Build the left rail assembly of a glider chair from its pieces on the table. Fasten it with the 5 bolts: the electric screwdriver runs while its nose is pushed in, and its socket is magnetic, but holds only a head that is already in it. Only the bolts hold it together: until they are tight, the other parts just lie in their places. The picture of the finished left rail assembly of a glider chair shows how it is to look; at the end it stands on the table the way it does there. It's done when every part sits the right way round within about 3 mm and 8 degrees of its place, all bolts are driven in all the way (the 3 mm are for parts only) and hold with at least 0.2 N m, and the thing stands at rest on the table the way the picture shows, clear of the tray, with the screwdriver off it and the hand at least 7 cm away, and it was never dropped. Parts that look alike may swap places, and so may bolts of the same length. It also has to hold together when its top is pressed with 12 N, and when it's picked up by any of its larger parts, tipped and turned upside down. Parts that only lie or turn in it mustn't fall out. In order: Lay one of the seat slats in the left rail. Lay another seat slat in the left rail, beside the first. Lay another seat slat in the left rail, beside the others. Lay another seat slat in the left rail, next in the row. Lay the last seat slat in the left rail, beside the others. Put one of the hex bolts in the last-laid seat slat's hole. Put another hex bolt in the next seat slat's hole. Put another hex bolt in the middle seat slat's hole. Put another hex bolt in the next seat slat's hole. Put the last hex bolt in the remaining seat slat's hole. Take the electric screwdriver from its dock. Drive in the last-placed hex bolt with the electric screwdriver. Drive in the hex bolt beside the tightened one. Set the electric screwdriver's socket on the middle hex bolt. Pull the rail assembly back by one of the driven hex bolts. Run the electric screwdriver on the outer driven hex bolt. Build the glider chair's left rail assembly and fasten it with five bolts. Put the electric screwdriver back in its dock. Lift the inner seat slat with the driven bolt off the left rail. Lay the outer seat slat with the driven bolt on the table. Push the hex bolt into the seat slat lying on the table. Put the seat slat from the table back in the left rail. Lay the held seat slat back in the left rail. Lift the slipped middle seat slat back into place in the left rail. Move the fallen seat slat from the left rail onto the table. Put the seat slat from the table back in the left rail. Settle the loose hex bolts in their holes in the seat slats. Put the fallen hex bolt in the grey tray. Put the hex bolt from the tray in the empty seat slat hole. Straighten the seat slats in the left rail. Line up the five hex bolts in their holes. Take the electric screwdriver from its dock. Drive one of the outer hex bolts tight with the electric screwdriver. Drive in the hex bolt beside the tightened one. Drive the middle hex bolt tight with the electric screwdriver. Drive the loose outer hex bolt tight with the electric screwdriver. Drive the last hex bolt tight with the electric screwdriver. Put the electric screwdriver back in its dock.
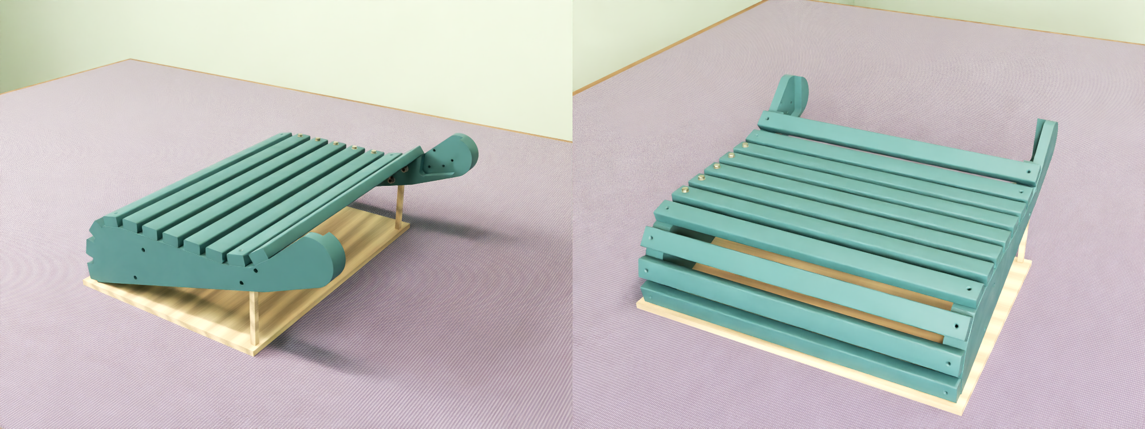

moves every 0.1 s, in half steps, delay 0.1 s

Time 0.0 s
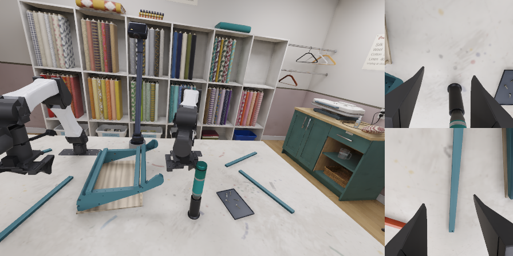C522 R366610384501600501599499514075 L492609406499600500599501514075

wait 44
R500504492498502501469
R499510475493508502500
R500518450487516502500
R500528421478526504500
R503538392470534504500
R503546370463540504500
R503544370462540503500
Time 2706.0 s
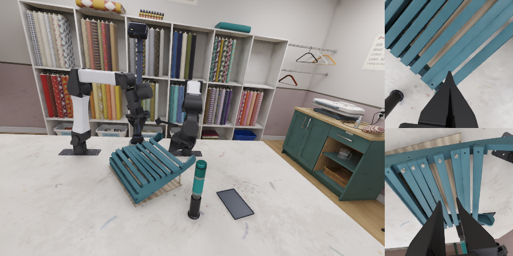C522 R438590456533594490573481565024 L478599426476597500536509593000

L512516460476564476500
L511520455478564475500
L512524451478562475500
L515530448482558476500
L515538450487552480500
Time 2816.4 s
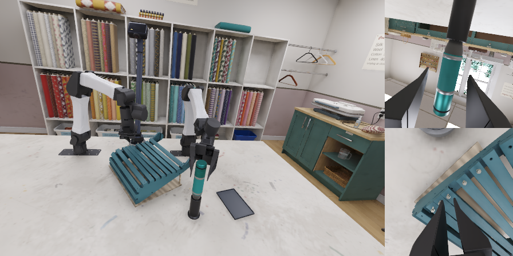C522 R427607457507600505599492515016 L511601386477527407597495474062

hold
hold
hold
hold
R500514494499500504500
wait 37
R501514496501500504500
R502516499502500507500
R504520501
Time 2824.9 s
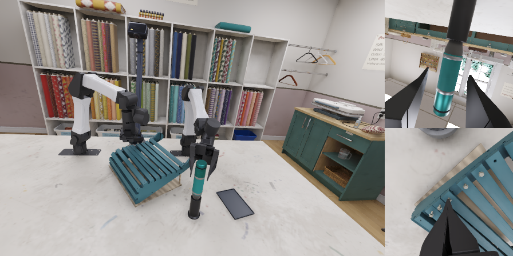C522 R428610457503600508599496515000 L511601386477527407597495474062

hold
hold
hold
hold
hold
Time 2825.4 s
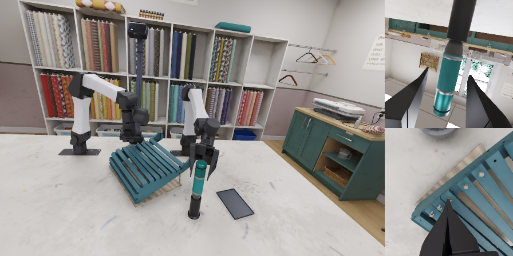C522 R428610457503600508599496515000 L511601386477527407597495474062

hold
hold
hold
hold
hold
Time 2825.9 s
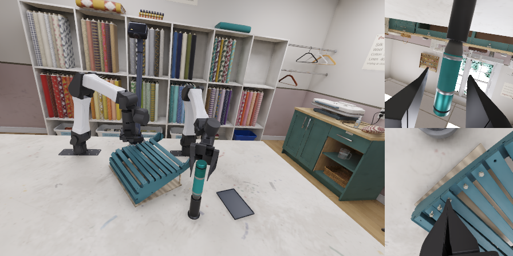C522 R428610457503600508599496515000 L511601386477527407597495474062

hold
hold
hold
hold
hold
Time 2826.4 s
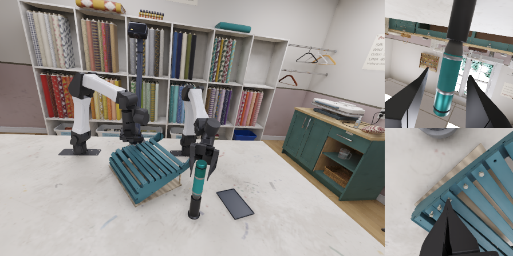C522 R428610457503600508599496515000 L511601386477527407597495474062

hold
hold
hold
hold
hold
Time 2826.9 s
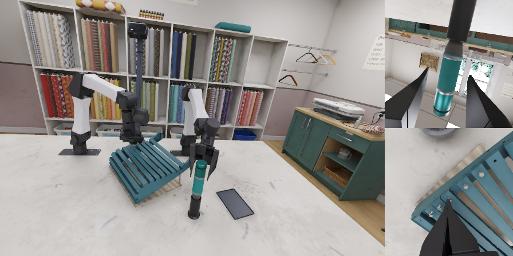C522 R428610457503600508599496515000 L511601386477527407597495474062

R501510496499500504500
R502492499497500495500
R502478501497500491516
R502472501497500489500
R502468501496500486500
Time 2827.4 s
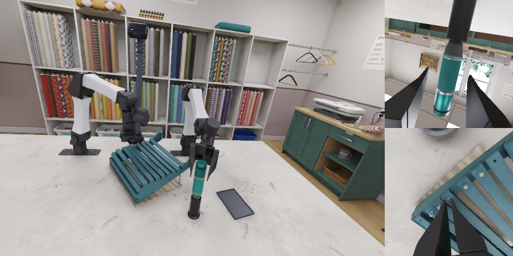C522 R428610458503600508599496515016 L511601386477527407597495474062

R501466498
R501470498496500486500
hold
R502484501
hold
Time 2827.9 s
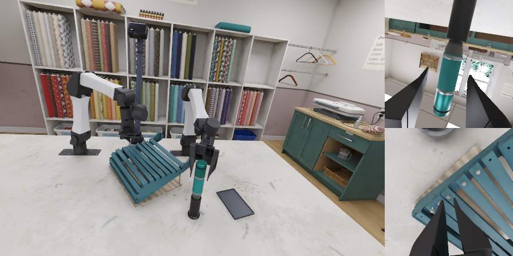C522 R428607457508599506598491515016 L511601386477527407597495474062

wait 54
R500492500497504497500
R499494504496508499500
R498492506492518498500
R498488506490530497500
R498484506487542494500
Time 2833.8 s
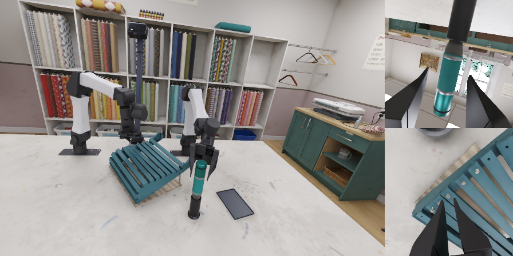C522 R428606458508600506599491513016 L511601386477527407597495474062

R497480503485550494500
R498478499486556492500
R499480496484560491500
R500482492486562490500
R501486490486560490500
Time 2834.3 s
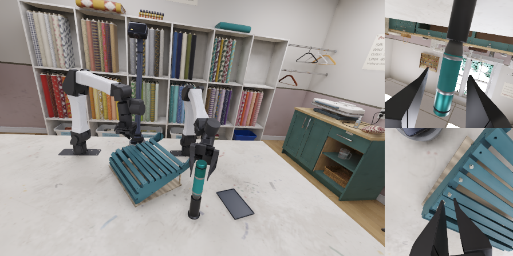C522 R427603459511599498599489491016 L511601386477527407597495474062

R503500488489554495500
R505518489491546503500
R507532490493534508500
R506542493496524513500
R504546495497516516500
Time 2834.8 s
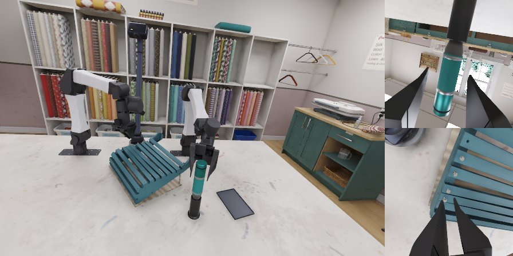C522 R427603458511599491594487468016 L511601386477527407596495474062

R503548497499510516500
hold
R501528498
hold
hold
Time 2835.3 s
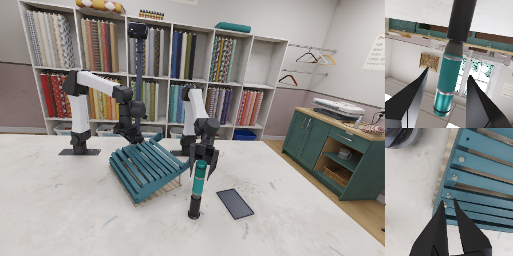C522 R427607458504599491593493464016 L511601386477527407597495474062

hold
hold
hold
hold
hold
hold
hold
hold
hold
hold
hold
hold
hold
hold
hold
hold
hold
hold
hold
hold
hold
hold
hold
hold
hold
hold
hold
hold
R501510498497500503500
R499504496496498501500
R500500494496496501500
hold
R499500496
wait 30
R501504498498498501500
R502514501501500504500
R504522501502500507500
R502526499502500509500
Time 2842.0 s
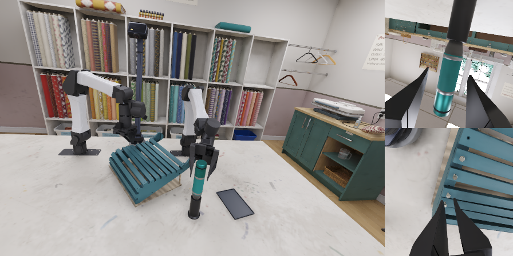C522 R427608457504599490593493464016 L511601386477527407596495474062

R502530499503500511500
R502532499503500511500
R502526499
R502520499502500507500
hold
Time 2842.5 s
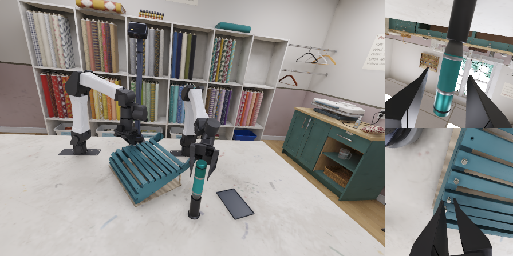C522 R427611457499600491593498464016 L511601386477527407596495474062

hold
hold
R504508499499500502484
hold
hold
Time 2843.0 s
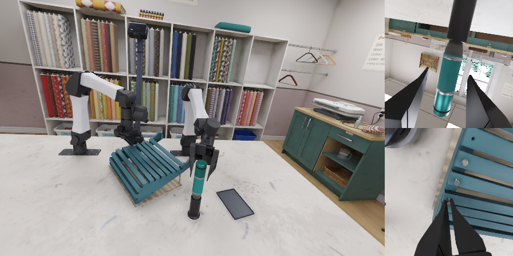C522 R427612457498600492593498464006 L511601386477527407596495474062

R502508499
hold
hold
hold
hold
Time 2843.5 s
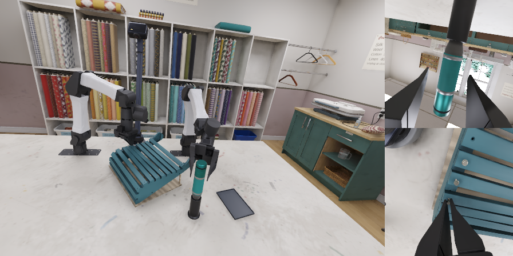C522 R427612457498600492593498464006 L511601386477527407596495474062

hold
hold
hold
hold
hold
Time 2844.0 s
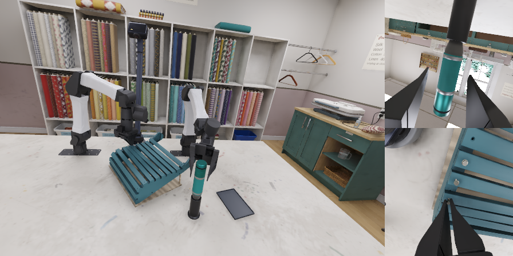C522 R427612457498600492593498464006 L511601386477527407596495474062

hold
hold
hold
hold
hold
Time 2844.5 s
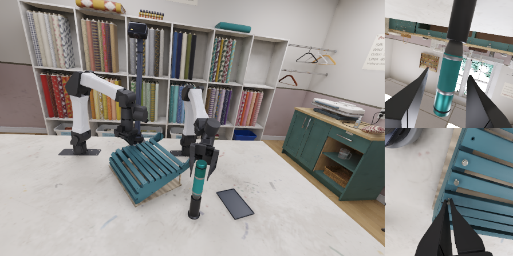C522 R427612457498600492593498464006 L511601386477527407596495474062

hold
hold
hold
hold
hold
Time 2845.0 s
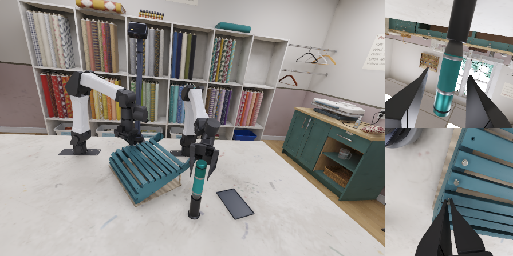C522 R427612457498600492593498464006 L511601386477527407596495474062

hold
hold
hold
hold
hold
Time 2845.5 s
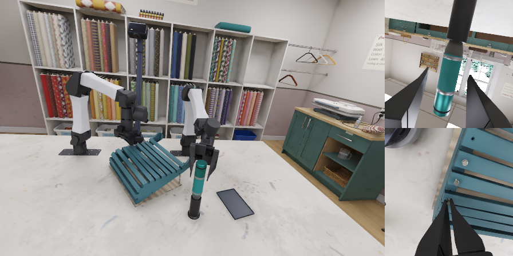C522 R427612457498600492593498464006 L511601386477527407596495474062

hold
hold
hold
hold
R502500499500500500500
R502488501499500496500
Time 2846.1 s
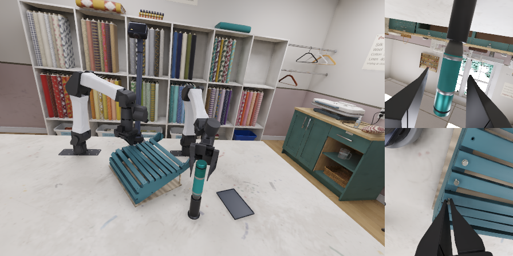C522 R427612457498600492593498464006 L511601386477527407596495474062

R502482501498500493500
R502480501498500491500
R502478501
hold
hold
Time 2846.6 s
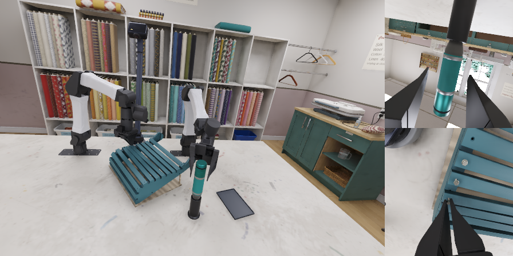C522 R427611457499600491593498464006 L511601386477527407596495474062

hold
hold
hold
hold
hold
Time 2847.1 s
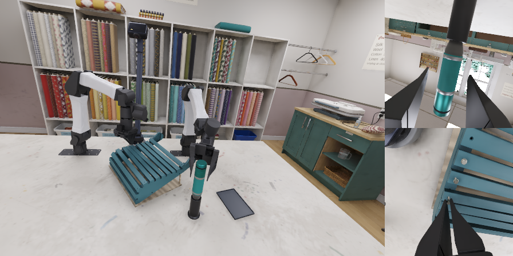C522 R427610457500600491593497464006 L511601386476527407596495474062

hold
hold
hold
hold
hold
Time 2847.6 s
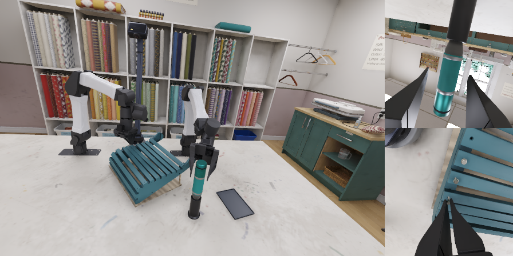C522 R427610457500600491593497464006 L511601386476527407596495474062

hold
hold
hold
hold
hold
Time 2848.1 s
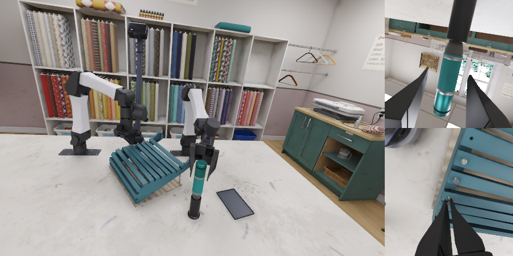C522 R427610457500600491593497464006 L511601386476527407596495474062

hold
hold
hold
hold
hold
